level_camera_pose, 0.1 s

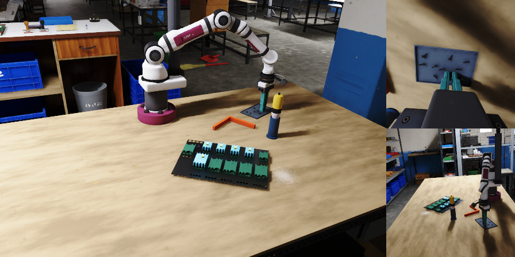R 345 604 1351, 0 100 0, 69 0 72, 6. Camera 621, 1 47 88, 100 -2 0
R586651588500600500569500572006

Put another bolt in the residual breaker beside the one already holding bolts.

R586651588500600500569500572000
